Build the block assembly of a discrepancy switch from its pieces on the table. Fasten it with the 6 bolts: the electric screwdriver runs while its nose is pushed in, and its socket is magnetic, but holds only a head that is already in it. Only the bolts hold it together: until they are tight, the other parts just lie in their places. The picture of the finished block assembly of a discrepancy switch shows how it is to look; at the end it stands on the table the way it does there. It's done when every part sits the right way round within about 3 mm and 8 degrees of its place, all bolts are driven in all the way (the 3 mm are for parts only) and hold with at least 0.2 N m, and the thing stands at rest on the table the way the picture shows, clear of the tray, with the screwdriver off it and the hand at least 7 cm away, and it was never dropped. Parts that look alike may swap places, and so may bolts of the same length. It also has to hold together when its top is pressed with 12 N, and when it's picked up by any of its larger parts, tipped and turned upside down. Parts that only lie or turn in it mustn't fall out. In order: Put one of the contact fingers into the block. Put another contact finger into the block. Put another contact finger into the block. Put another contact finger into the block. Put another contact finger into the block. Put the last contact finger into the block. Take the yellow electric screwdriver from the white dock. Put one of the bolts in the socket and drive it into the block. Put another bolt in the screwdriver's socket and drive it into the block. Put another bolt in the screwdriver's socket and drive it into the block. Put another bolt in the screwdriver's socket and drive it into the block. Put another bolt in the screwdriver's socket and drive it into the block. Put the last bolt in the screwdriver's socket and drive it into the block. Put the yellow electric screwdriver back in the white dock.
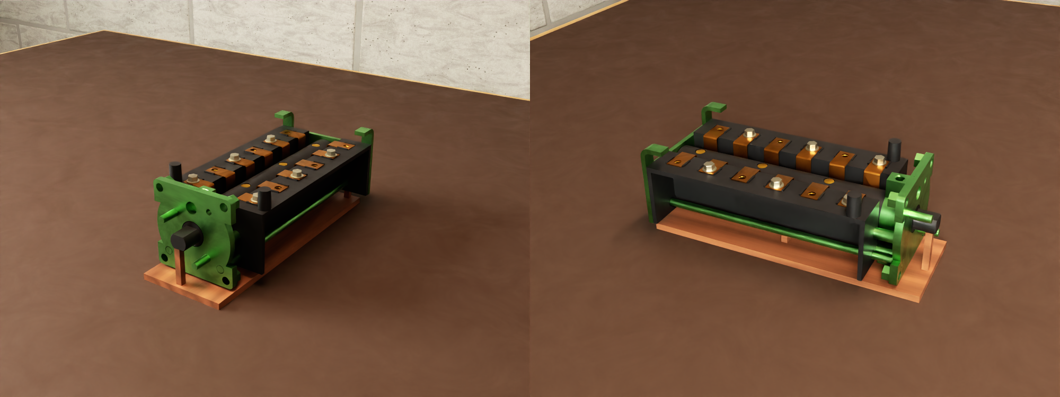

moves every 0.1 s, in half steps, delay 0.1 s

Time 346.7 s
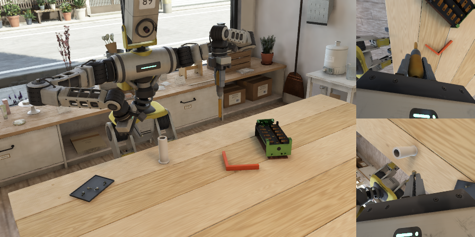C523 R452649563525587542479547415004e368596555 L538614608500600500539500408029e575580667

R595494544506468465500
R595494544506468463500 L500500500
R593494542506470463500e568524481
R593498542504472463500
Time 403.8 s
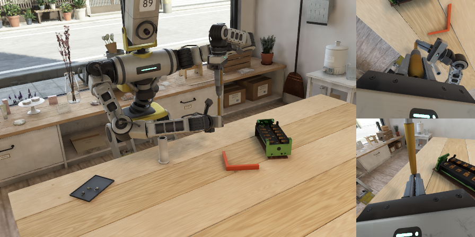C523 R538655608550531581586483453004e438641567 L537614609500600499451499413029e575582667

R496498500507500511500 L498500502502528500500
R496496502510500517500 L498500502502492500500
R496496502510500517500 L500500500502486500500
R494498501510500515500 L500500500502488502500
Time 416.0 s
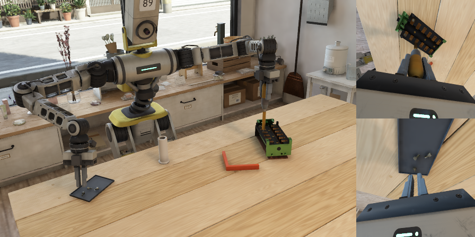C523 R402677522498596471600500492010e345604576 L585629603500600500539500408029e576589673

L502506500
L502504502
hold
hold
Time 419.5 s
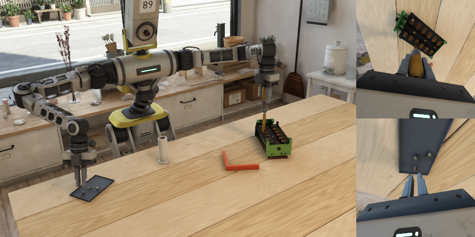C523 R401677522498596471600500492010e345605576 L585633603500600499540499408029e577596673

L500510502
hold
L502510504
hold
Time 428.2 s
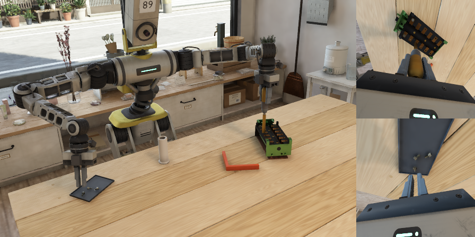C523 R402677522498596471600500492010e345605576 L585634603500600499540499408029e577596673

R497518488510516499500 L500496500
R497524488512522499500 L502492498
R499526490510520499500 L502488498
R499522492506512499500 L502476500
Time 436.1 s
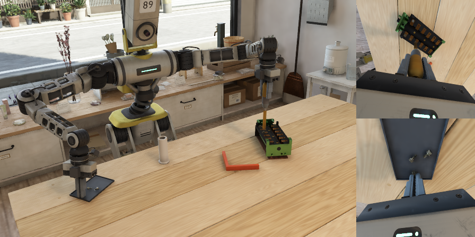C523 R401686519495598480597500476004e349610572 L586628603500600500540500408029e577595671

R507444507506500495500 L476446501e496470496
R524432516513502491500 L452440505e494456505
R545430529519506488500 L427452510e493456513
R569436541521506486500 L409474512
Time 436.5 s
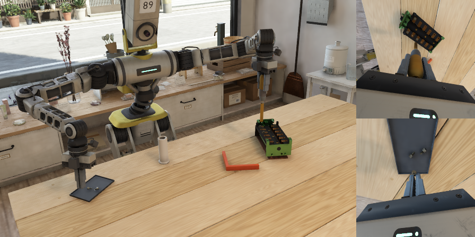C523 R403675521498599484597498475004e348607573 L581618603500600500540500408029e576589670

R584450549523506486500 L401492513e497486508
R588460551523506488500 L401498511
R590470553523506488500 L403502510
R592474554523506488500 L406504508
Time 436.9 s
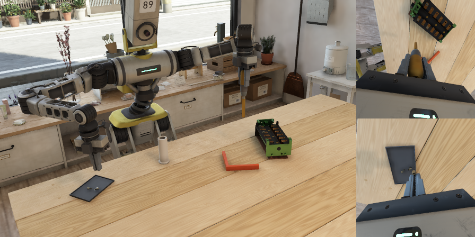C523 R420663531508600500595493470004e353609567 L560614606501600500540500408029e575584672

R595478556523506488500 L416502509
R595478556523506488500 L426498508
R593482556523506488500e551514468 L442494506
R591486559521506488500 L460492504
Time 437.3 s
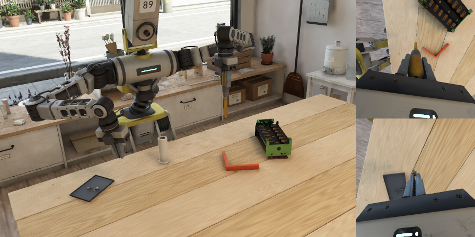C523 R440658543517597516593490464004e364613559 L542615608500600500540500408029e574582668

R591488559521506488500 L478494504
R591490561523504489500
R593492558523504489500 L500500500
R595494558521506490500
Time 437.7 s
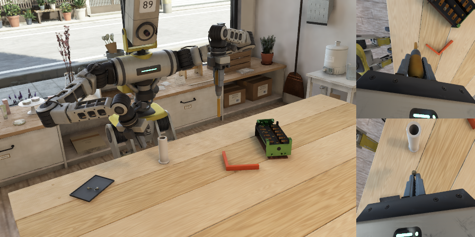C523 R460655555526592531590489459004e377617553 L536614609500600500540500408029e574580667

R594496554521506490500
R594496552521504490500
R594498554521504490500
R595502556521506490500e572522498
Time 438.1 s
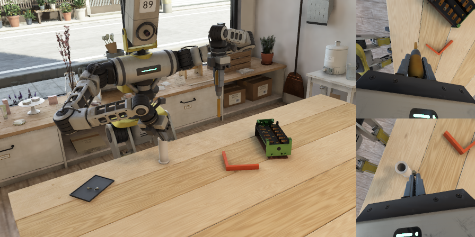C523 R478654566532585542588489454004e392623550 L537614609500600500540500408029e574581667

R595504558523506491500
R595502556523504491500
R591506557521504492500
R589512559521504490500
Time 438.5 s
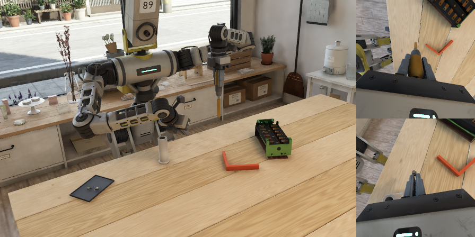C523 R499654578539574555586492449004e409629551 L537614609500600500540500408029e574581667

R587514557521504490500
R582512554523504491500
R576512556521504492500
R573516559521504492500
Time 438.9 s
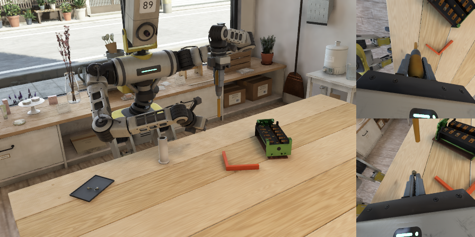C523 R521657592545559567584497446004e425635557 L537614609500600500540500408029e574581667

R558516554517502494500
R541514544512502497500
R528506535506502497500
R521500528
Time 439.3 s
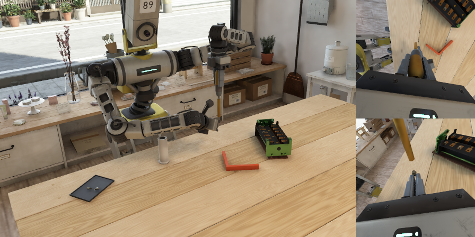C523 R534660604548548573583500444004e435641564 L537614609500600500540500408029e574581667

R512498517
hold
hold
hold
hold
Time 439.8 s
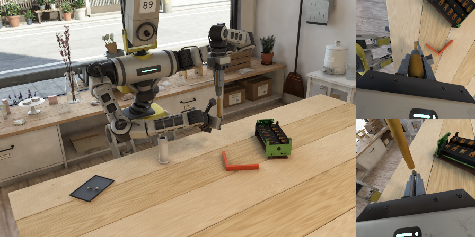C523 R536660608549547573583500444004e438641566 L537614609500600500540500408029e574581667

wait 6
R500496500495500494500
R500488500490500485500
R500484500488500481500
R500486500488500483500
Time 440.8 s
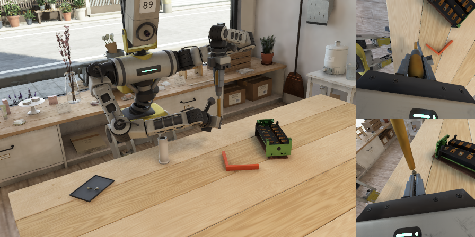C523 R536659608552548571583494444004e437641565 L537614609500600500540500408029e574581667

R500488502491500487500
R502490502
R502492500 L500498500500512500500e498494502
R504494496 L500498500500530500500
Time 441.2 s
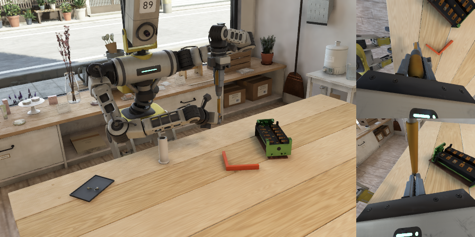C523 R537656608556547568582482445004e435641564 L537614609500600500540500408029e574581667

L500500500500556500500
R502496498 L502500502500586500500
R502494500 L502500502500604500500
L500500502500610500500
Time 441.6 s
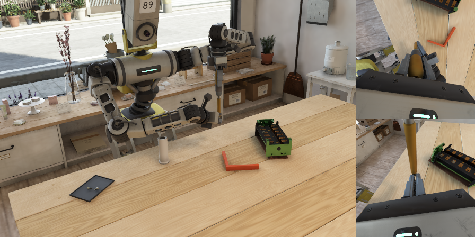C523 R537655607556547568582483445004e435641564 L537614609500600499500499400029e574582666

R500498500502500500500 L500500500502602498500e500498500
R500498500502500502500 L500502500502584500500e499488506
R498498500505498508500 L500500502500548500500
R498498502509498513500 L500500502500506500500
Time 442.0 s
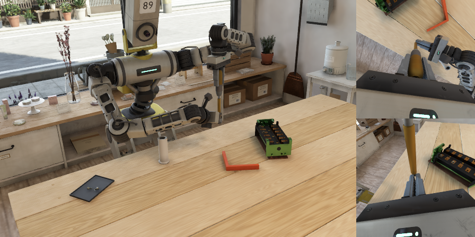C523 R537655607556547568582484445004e436641564 L537614609500600500432500426029e574582666

R496498502512500515500 L500500500500488500500
R494496503512502517500 L500500498502490500500
R496496500507500513500 L500500500500474500500
R498496502 L500500500500436500500
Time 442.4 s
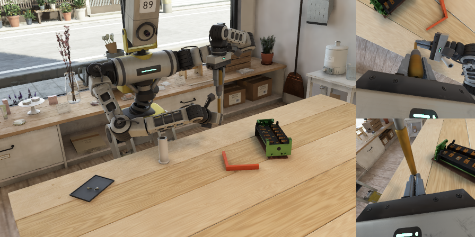C523 R537655608550548572583497444004e438639565 L537614609500600500432500427029e574582666

R498496500502500500500 L500500500500408498500
R498498500 L500502498502398498500
R498500500 L502502500500398498500e497486508
R500500500 L502502502500398498500
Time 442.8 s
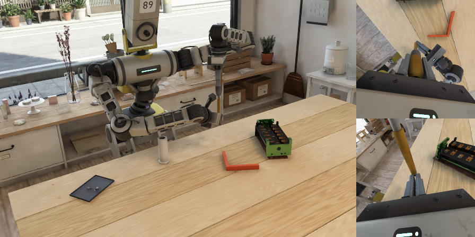C523 R536655608549548573583500444004e438639565 L537614609499600500485500401029e574580667

L502502500500420498500
L500500500500462498500
L500500500
hold
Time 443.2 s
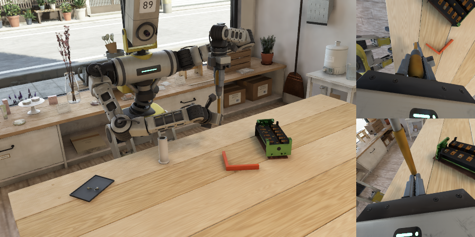C523 R536655608549548573583500444004e438639565 L537614609499600500539500408029e573579668

hold
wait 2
R500502500
R500510500
R500520500
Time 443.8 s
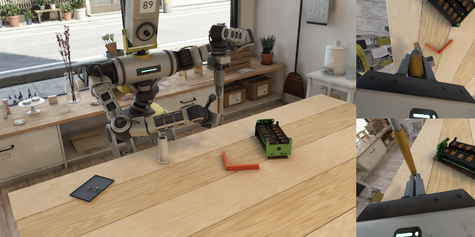C523 R537655608549547573583500444004e438639565 L537614609500600500539500408029e573579668

R498524500
R498520500
R500510500
hold
